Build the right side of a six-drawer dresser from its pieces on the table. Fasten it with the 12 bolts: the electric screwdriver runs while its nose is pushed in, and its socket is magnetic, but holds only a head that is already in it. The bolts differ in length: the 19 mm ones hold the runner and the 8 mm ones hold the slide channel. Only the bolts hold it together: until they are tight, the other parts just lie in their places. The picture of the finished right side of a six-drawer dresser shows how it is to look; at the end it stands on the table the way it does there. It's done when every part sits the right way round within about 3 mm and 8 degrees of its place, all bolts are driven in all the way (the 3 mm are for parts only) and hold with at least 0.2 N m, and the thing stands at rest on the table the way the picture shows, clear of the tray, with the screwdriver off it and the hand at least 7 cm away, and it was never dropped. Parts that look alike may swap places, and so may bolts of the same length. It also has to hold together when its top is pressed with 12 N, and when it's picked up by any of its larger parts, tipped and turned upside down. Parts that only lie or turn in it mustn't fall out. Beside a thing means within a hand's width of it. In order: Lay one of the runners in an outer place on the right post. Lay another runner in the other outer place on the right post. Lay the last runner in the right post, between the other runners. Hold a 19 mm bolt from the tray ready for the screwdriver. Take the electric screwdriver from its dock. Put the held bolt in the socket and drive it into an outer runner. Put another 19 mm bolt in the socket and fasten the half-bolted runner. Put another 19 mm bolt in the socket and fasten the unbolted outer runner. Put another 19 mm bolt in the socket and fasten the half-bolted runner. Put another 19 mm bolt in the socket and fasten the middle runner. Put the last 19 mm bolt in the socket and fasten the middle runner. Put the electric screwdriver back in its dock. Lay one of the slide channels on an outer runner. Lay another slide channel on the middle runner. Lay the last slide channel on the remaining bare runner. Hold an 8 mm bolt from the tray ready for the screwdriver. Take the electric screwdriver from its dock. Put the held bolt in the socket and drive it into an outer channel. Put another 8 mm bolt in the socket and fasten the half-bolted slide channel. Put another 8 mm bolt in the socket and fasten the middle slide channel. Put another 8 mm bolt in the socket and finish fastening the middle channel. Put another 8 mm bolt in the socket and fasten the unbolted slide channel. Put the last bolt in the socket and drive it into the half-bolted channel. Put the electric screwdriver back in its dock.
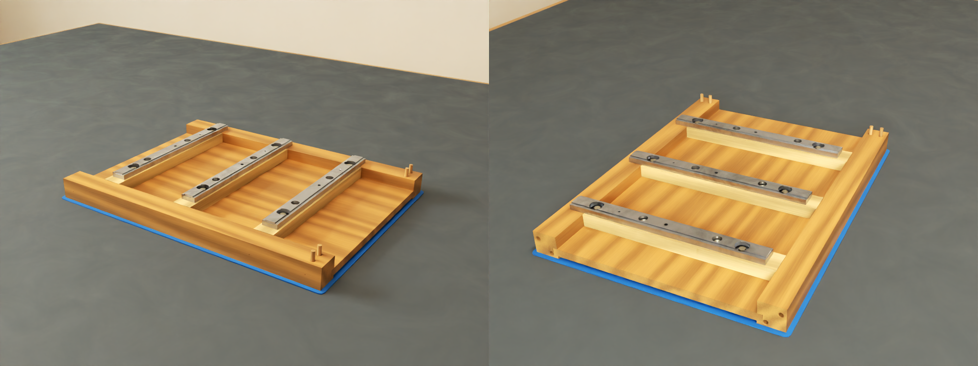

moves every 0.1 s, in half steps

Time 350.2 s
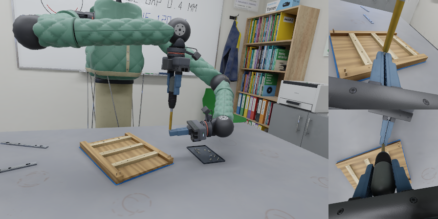C513 R514528436500600499556500417031e387481437 L513567436402514485485499599002e590525565

R498498501500508500500
R498496501500530500500
R496496502500548500500
R496498502500556500500
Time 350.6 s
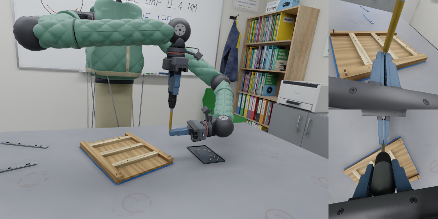C513 R513528436500600499534500406031e387482437 L513567436402514485485499599002e590525565

R496496502500558500500
R496496502500556500500
R497496504500556500500
R499496503500554500500
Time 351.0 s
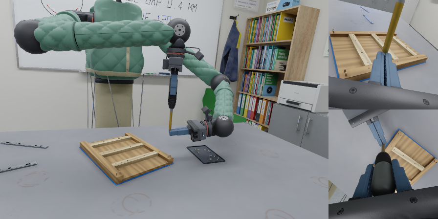C513 R513528436500600500493499400031e387485437 L513567436402514485485499599001e590525565

R499496503500556500500
R496496502500556500500
R496496502500548500500
R496496502500526500500
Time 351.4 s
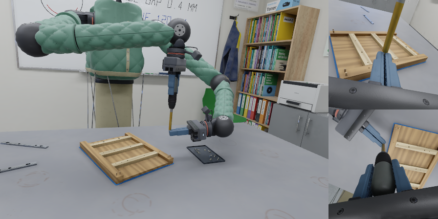C513 R513529435499600500458500409031e387488438 L513567436402514485485499599001e590525565

R496496502500508500500
hold
hold
R499496503e510488498
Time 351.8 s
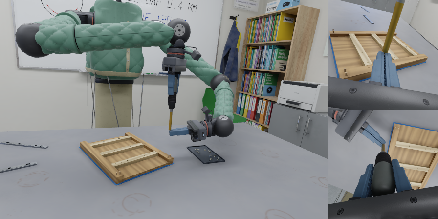C513 R513529435500600500457500410031e387488438 L513567436402514485485499599001e590525565

R499498503
hold
hold
R496496502
hold
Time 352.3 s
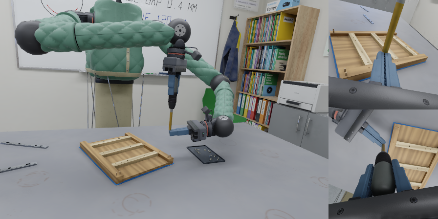C513 R513529436499600500457499410031e387486438 L513567436402514485485499599001e590525565

R496498502
hold
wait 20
L498496501500500500514
L498496501500500500508
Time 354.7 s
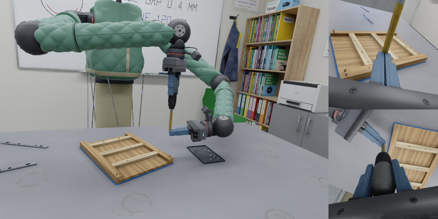C513 R513529435500600500457499410031e387486438 L513567436402514485485499599003e590525565

hold
hold
L509496505e488514494
L534492511e488522508
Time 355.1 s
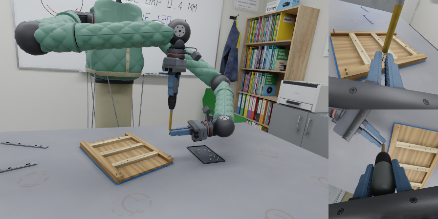C513 R513529436500600500457500410031e387486438 L515567436402514485485499599008e590526565

R488496497 L548494513500498491500
R464502486 L542500513503500474500
R443512469 L530504512507500459500
R424526452 L527510514508500452500
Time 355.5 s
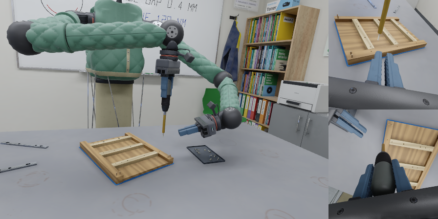C513 R505532431499600500457500410031e381487437 L523568439407534485484499599008e595520568

R421532445 L526512517509500449500
R424534443 L528512518509500449500
R440534453 L530510517507500450500
R464536471 L531510518508500447500
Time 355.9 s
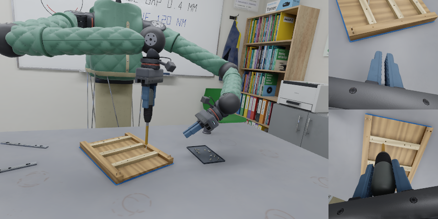C513 R491540420500600500457500410031e367489437 L530571442426566488483499599008e602507569

R485528487 L531508518509500449500e513444472
R495512498 L533508518509500449500
L530506517507500450500
L526506518509502449500
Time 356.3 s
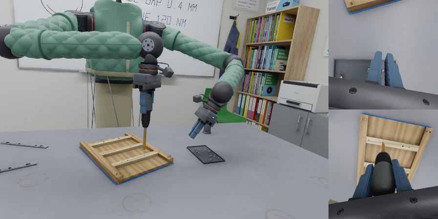C513 R490543419499600500457499410031e365491438 L537573446455589493483499599008e605495565

L529504519509502449500
R496494502502500499500 L528504518509500449500
L529504515507500450500e489474454
L524504513508500452500
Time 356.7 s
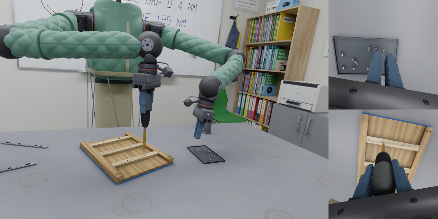C513 R490543419500600501457500410031e365491438 L544575449490599499483499599008e605488560

L520512510506500462500
L511528510504500480500
L508530507502500495500
hold
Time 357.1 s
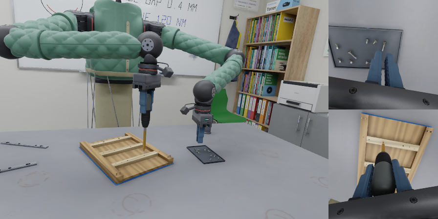C513 R490543419500600501457500410031e365491438 L547581450503600501483499599008e604488556

hold
L496496502
hold
hold
R498496501
